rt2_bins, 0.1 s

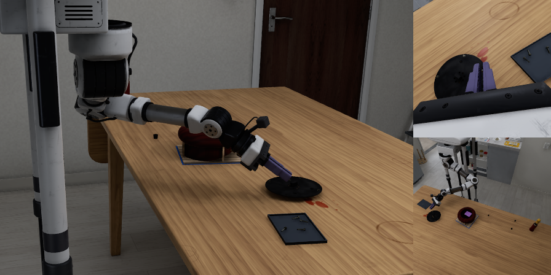R 704 -3 831, 71 -43 -55, -52 -86 -1, 6. Base. Camera 36 -1232 1347, 33 90 -29, 94 -33 3

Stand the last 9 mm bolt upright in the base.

0 128 128 128 128 128 128 247 132 138 128
